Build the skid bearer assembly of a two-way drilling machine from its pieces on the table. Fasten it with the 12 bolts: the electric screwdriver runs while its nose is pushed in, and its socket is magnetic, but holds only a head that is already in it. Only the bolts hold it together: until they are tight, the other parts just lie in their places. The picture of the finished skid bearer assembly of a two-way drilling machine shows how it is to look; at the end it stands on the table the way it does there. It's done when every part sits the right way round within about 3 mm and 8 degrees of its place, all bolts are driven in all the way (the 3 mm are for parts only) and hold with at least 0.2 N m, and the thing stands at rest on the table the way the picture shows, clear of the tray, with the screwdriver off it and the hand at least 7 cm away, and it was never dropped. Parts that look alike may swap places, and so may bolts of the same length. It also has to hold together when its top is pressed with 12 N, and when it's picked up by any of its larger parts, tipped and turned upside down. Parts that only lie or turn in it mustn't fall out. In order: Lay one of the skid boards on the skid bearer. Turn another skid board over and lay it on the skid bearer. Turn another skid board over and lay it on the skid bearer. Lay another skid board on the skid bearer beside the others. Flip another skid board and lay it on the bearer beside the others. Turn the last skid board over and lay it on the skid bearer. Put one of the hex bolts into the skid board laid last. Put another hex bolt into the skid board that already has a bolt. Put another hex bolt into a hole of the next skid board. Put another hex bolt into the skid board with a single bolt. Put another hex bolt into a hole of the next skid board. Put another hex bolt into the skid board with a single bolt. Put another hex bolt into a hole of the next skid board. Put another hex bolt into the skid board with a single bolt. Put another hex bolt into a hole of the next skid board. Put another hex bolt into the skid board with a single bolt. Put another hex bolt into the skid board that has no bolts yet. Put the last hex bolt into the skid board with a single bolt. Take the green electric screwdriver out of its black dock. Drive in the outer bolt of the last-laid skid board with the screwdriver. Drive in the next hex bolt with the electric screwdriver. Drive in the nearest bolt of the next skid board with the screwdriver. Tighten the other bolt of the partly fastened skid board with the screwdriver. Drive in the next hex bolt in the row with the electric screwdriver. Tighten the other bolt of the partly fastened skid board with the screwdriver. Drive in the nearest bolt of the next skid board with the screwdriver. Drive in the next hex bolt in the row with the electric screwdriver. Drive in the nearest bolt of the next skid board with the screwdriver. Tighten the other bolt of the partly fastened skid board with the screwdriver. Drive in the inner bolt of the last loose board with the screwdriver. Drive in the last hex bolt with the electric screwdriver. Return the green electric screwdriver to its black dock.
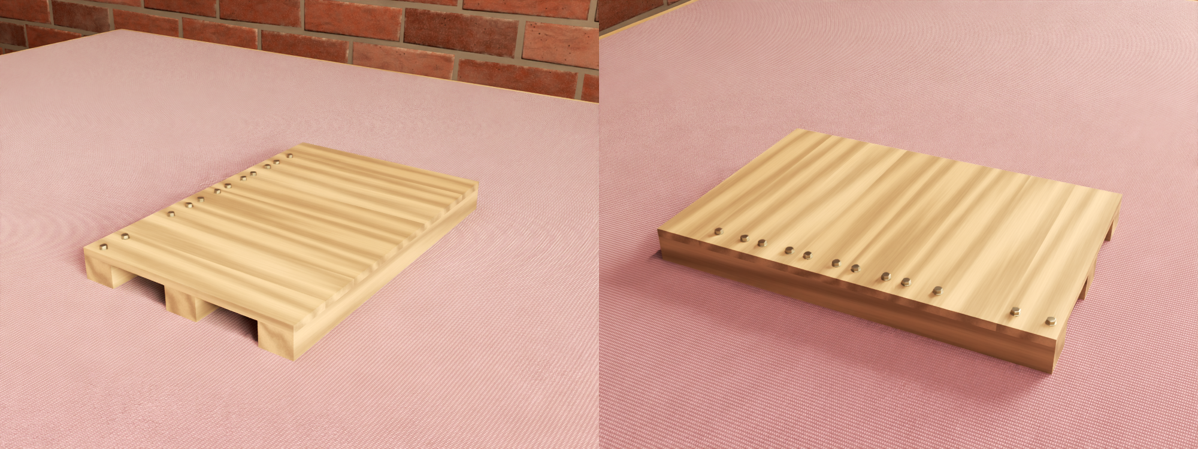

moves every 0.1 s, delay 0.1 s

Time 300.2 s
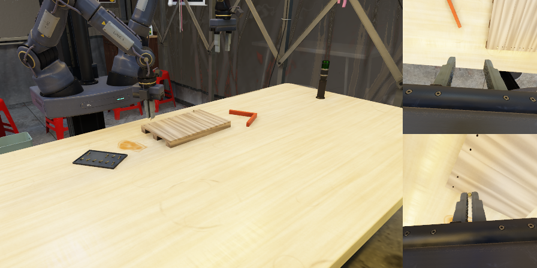C523 R448603531503600508596500471006e391490510 L519548585500600500422500437048e451466617

R537500543518501494500
R538499544518501494500
R537498544518501494500
R535499542518501494500
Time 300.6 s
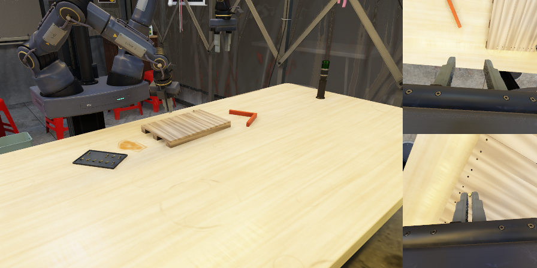C523 R465602549511594533595500470006e397501506 L519548585500600500422500437048e451466617

R534501540518501494500
R530505535516500495500
R524510530513500496500
R515513521510501497500
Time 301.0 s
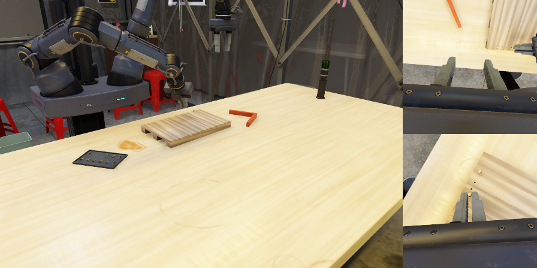C523 R479603565517582554595500470006e404516505 L519548585500600500422500437048e451466617

R508513512506501497500
R503510505
R500506501
R499503500500500500500
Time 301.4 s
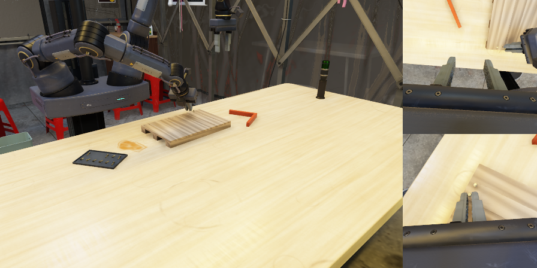C523 R483608569520577560595499469006e407526504 L519548585500600500422500437048e451466617

R498501500
hold
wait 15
R499501501
R499502501
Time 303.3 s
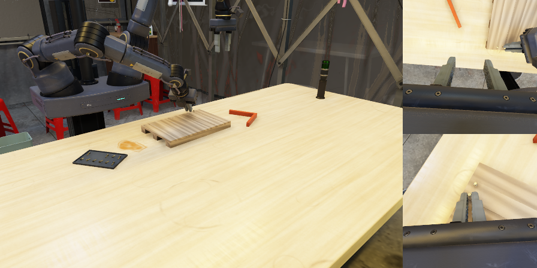C523 R482608569520577560595500469006e408526504 L519548585500600500422500437048e451466617

R499503501
R499502501
R499502500
R499501500
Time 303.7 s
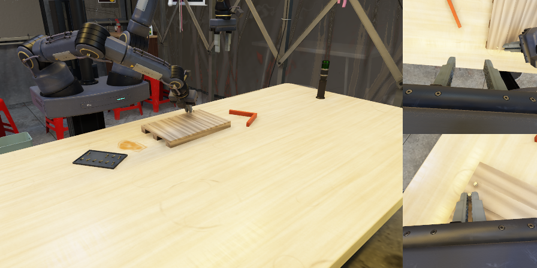C523 R482610569520577560595500469006e408527505 L519548585500600500422500437048e451466617

R499502500
hold
R499502500
hold
hold
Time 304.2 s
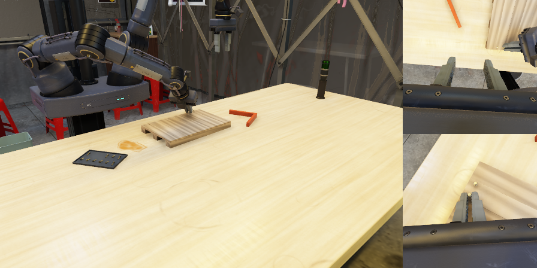C523 R483610569520577560595499469006e408528505 L519548585500600500422500437048e451466617

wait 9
R499501500
hold
hold
R499501501
hold
hold
